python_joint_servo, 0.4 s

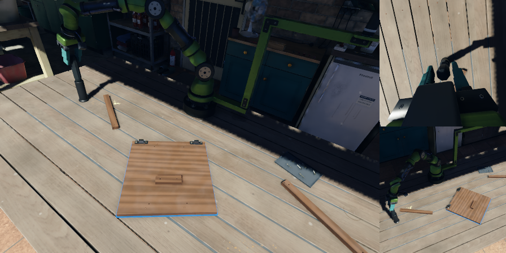R joints 55 38 6 63 -39 74 22, 323 -491 208, 1 -36 -93, -100 -3 0, 44. Camera 792 431 593, -67 -40 -62, -57 82 8
arm.servo_j([0.963, 0.664, 0.099, 1.101, -0.682, 1.297, 0.392])
arm.gripper.move(0.044)

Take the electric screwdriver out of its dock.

arm.servo_j([0.964, 0.666, 0.099, 1.112, -0.679, 1.280, 0.401])
arm.gripper.move(0.004)
